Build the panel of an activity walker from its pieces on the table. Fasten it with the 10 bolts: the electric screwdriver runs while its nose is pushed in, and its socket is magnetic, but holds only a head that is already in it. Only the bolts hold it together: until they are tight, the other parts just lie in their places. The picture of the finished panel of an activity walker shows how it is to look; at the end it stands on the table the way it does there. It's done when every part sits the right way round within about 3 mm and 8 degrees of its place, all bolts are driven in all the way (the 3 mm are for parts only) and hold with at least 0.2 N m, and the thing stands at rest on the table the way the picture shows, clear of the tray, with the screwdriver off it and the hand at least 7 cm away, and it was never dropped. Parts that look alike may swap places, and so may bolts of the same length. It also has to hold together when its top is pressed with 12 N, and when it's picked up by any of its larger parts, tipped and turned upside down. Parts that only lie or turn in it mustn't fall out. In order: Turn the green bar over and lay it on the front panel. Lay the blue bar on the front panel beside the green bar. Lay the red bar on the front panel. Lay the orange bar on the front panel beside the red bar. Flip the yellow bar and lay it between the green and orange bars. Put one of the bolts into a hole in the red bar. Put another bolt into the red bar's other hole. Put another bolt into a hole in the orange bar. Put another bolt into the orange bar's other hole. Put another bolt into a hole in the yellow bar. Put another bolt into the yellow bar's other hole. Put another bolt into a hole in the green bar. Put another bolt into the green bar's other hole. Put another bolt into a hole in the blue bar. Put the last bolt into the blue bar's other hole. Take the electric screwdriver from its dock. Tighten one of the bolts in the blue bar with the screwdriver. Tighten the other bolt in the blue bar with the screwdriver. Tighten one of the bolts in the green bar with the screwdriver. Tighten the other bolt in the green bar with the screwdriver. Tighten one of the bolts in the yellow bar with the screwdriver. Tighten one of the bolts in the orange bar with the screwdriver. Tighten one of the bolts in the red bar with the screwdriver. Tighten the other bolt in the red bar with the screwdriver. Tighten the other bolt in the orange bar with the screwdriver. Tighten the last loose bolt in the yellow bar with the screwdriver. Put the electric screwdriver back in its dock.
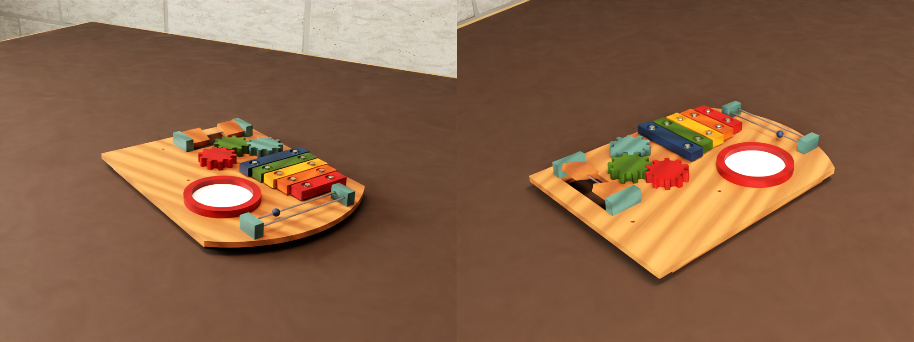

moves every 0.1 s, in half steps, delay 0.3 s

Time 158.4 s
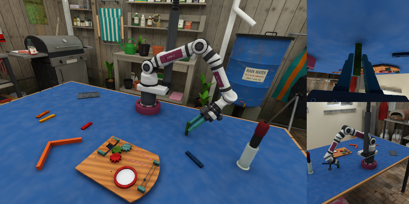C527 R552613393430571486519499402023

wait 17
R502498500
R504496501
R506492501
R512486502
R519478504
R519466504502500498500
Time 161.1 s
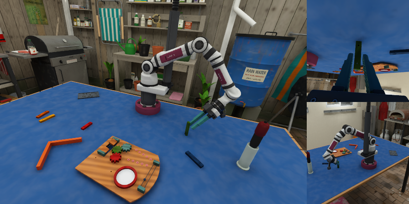C527 R555607394431571487519500402023

R494478499511500446500
R494482499512500440500
R494484501514500438500
R494484501512502440500
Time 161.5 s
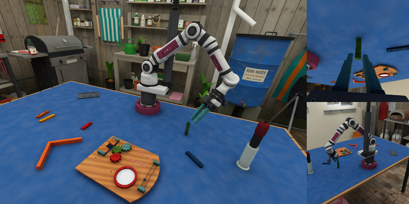C527 R556599394451586490518500402027

R494484499511502444500
R494484499511500448503
R494484499510500452500
R496486499508500456500
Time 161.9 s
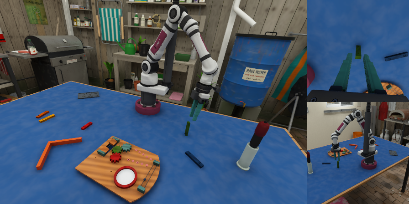C527 R555596394494600499518500402027

R496486501510500456497
R496486501510500454500
R496484499509500450500
R495480497509498444500
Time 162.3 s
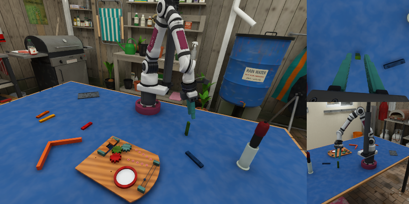C527 R553592394531595505517500402030

R494478497510498442500
R490478497512500440500
R490482497512500438500
R490496497509500444504
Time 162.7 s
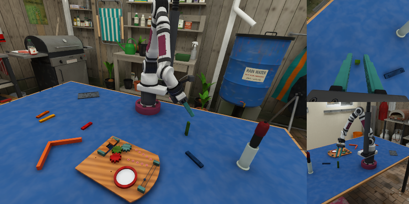C527 R552588393564576512517501401027

R490518499508500456500
R492544501506498471500
R494564503504498483497
R498572502
